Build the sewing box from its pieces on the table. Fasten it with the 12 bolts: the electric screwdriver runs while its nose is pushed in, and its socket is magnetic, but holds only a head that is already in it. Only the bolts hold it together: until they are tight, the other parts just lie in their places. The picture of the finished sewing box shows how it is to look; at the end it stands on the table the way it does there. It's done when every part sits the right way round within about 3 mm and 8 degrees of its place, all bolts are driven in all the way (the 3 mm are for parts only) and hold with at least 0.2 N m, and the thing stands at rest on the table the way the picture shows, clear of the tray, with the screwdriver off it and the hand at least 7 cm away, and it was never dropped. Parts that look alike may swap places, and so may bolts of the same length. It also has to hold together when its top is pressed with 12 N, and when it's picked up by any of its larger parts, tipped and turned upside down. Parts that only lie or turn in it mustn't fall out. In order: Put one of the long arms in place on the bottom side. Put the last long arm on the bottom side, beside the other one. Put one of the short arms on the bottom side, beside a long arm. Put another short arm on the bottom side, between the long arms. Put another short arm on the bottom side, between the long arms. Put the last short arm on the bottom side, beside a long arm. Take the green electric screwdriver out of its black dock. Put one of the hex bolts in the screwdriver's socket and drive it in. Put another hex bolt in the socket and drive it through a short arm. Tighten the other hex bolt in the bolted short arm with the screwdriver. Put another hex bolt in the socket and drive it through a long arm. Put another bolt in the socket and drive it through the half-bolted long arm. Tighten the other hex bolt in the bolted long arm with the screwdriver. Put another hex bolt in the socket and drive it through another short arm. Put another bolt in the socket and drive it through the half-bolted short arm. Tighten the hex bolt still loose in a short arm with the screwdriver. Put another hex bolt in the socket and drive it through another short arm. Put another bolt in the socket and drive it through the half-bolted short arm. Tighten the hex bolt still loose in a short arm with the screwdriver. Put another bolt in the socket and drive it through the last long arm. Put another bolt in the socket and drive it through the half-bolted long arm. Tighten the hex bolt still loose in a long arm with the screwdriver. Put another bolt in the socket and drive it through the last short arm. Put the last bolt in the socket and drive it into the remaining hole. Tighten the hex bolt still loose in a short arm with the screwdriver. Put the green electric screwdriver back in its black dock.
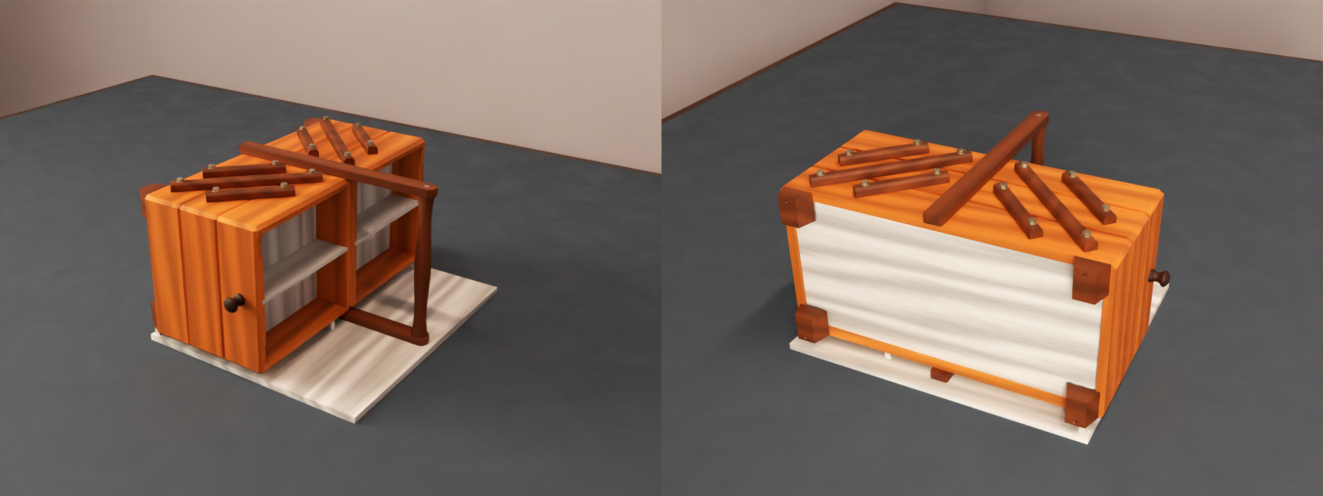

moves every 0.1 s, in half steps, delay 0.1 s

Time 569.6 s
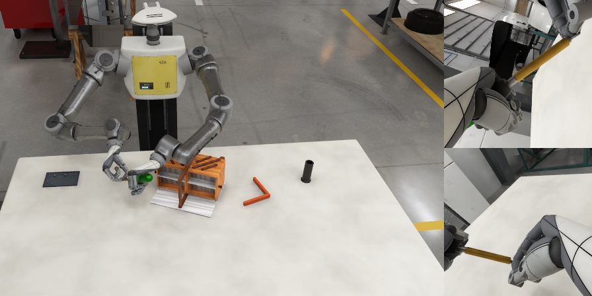C536 R415792584567553448428530438000t519545622i520556624m507547575r489545566e325782668 L434784553495574433586538535000t522436615i522459573m505461573r490464567e510748664

R498496500 Lm500491489
R498494502
R500494504500502502500
R502494504496504504500
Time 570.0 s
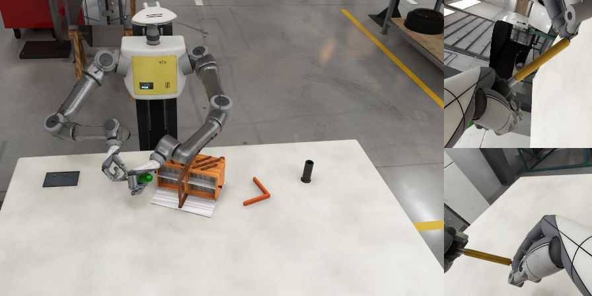C536 R414792584567553448428530438000t519545622i520556624m507547575r489545566e325782668 L434784553495574433586538535000t522436615i522459573m506461573r490464567e510748664

R506496504493506508500
R506498506491510511500
R506498506489512511500e530516496 Lr498490492
R504498504496504502500e522522505
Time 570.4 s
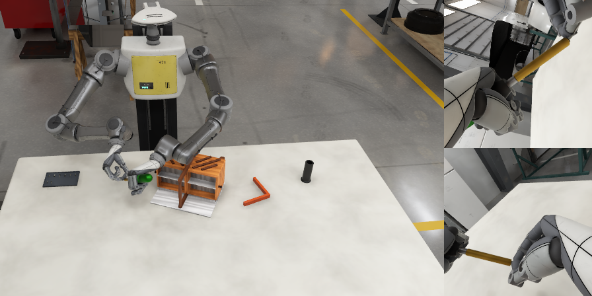C536 R414792584559554440421521442000t519545622i520556624m507547575r489545566e329784667 L434784553495574433586538535000t522436615i522459573m506461573r490464567e510747664

R502500502507494492500
R498500500513486485500
R498498498517480481500
R498498498515482483500 Lr499490491
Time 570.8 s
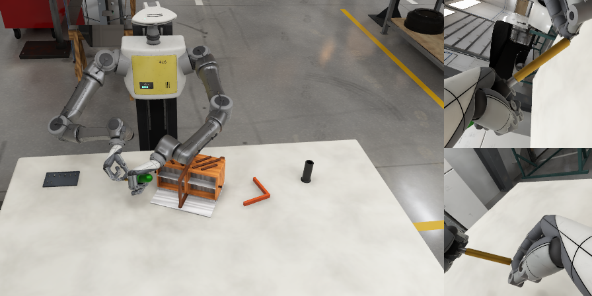C536 R415792584567553448428531438000t519545622i520556624m507547575r489545566e326785669 L434784553495574433586538535000t522436615i522459573m506461573r489464567e510747664

R500496500509488489500 Lm501491489
R500498502502498498500
R502498504493506508500
R502500506489510511500 Lr500489492
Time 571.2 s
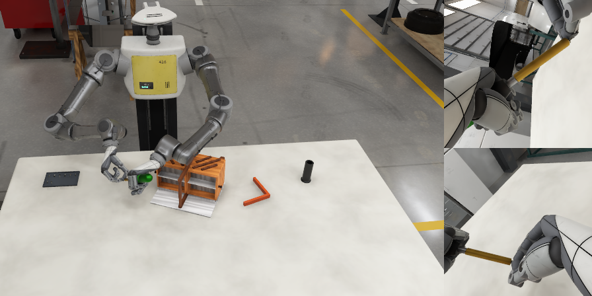C536 R415792584573551455433538436000t519545622i520556624m507547575r489545566e325785670 L434784553495574433586538535000t522436615i522459573m506461573r490464567e509748664

R500500506491510511500
R497502508494508506500 Lm500491489
R497502508
R498502506500500500500
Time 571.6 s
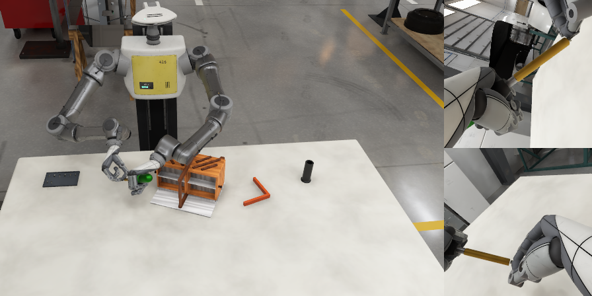C536 R414793585567553447427530438000t519545622i520556624m507547575r489545566e327786670 L434784553495574433586538535000t522436615i522459573m506460573r490464567e509747664

hold
hold
Lr499490491
hold
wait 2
